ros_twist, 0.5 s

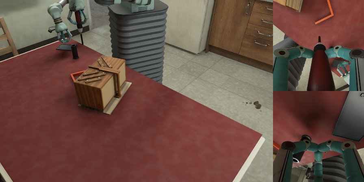R 545 -128 88, -15 32 -94, -80 -60 -8, 0, tips 0 -8 131, 7 3 131, -7 4 131. L 458 162 324, 0 3 -100, 99 17 1, 25, tips 0 22 132, 18 -9 131, -17 -8 131. Base. Camera 634 1547 835, -29 -74 -61, -93 37 -1

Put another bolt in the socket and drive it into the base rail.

right_twist: {linear: {x: -0.036, y: 0.111, z: 0.035}, angular: {x: 0.16, y: 0.44, z: -0.52}}
right_gripper: {position: 0.000}
right_thumb: {thumb_x: 0.000, thumb_y: 0.000, thumb_z: 0.000}
right_index: {index_x: 0.000, index_y: 0.000, index_z: 0.000}
right_middle: {middle_x: 0.000, middle_y: 0.000, middle_z: 0.000}
left_twist: {linear: {x: -0.002, y: -0.001, z: -0.007}, angular: {x: -0.01, y: 0.00, z: 0.00}}
left_gripper: {position: 0.010}
left_thumb: {thumb_x: 0.000, thumb_y: 0.000, thumb_z: 0.000}
left_index: {index_x: 0.000, index_y: 0.000, index_z: 0.000}
left_middle: {middle_x: 0.000, middle_y: 0.000, middle_z: 0.000}
cmd_vel: {linear: {x: 0.000, y: 0.000}, angular: {z: 0.000}}
